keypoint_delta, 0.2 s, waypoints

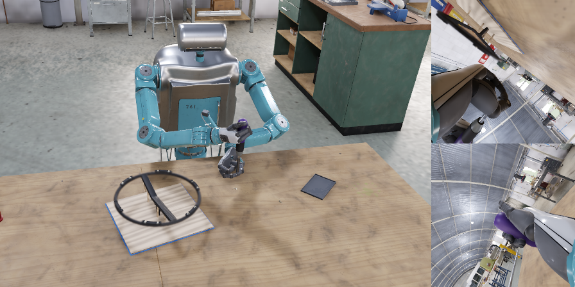R 180 751 1370, 89 -39 22, 22 -5 -97, 0, tips 67 95 78, 21 31 75, 5 28 63. L 131 958 1350, 48 -7 -87, 86 -12 49, 0, tips 18 -41 106, 19 -52 106, 7 -45 63. Base. Camera 1093, 3 52 85, 100 -5 0

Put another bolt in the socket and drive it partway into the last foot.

R499495500501501500501501500t497500502i501500491m501505494 L500501500503500503495501498t500497498i500502500m500501501
